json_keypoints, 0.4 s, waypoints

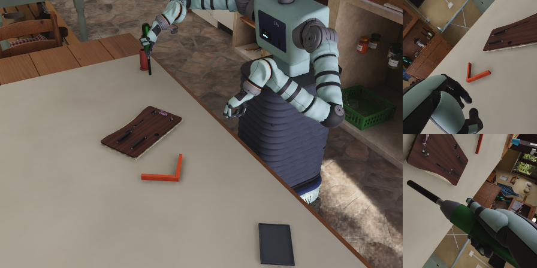R 623 -234 281, 68 -57 -46, 57 81 -16, 0, tips 57 79 66, 17 27 68, 4 21 56. L 472 286 162, 0 -1 -100, -100 1 0, 5, tips 15 -27 90, 15 -52 91, 5 -36 62. Base. Camera 1175 1309 1003, -39 -70 -59, -88 48 0
{"right": {"points": [541.3, -166.2, 336.8, 617.5, -242.4, 282.9, 628.9, -226.2, 279.8], "thumb": [56.6, 79.3, 66.2], "index": [17.3, 27.2, 68.5], "middle": [4.2, 20.9, 56.3]}, "left": {"points": [472.9, 287.2, 281.9, 460.1, 286.2, 161.9, 484.7, 285.9, 161.8], "thumb": [14.8, -26.8, 90.1], "index": [15.1, -51.9, 91.2], "middle": [4.8, -36.1, 61.9]}, "base": [0.0, 0.0, 0.000]}

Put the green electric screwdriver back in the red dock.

{"right": {"points": [506.8, -303.9, 336.6, 569.2, -391.5, 282.5, 583.1, -377.4, 279.3], "thumb": [54.1, 79.5, 68.0], "index": [17.3, 25.5, 62.5], "middle": [4.5, 24.9, 50.4]}, "left": {"points": [472.5, 287.0, 282.1, 459.8, 286.1, 162.1, 484.5, 285.8, 162.1], "thumb": [14.8, -27.5, 90.1], "index": [15.0, -52.0, 91.1], "middle": [4.7, -36.1, 62.0]}}
